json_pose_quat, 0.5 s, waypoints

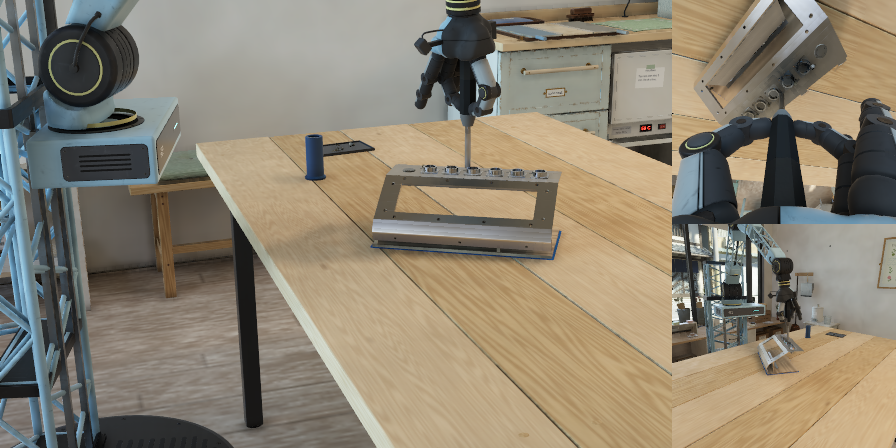R 710 66 221, 6 11 -99, -44 90 7, 21, tips 0 -26 158, 30 106 171, 0 19 160, -30 94 176. Camera 408 -1680 579, 3 95 -31, 100 -4 -3
{"arm": {"position": [0.710, 0.066, 0.221], "rotation": [0.042, -0.223, 0.973, 0.046], "gripper": 0.021, "thumb": [0.000, -0.026, 0.158], "index": [0.030, 0.106, 0.171], "middle": [0.000, 0.019, 0.160], "ring": [-0.030, 0.094, 0.176]}}

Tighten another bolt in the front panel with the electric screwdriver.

{"arm": {"position": [0.711, 0.073, 0.221], "rotation": [0.030, -0.222, 0.974, 0.025], "gripper": 0.006, "thumb": [0.000, -0.013, 0.152], "middle": [0.000, -0.001, 0.148], "ring": [-0.030, 0.095, 0.176]}}
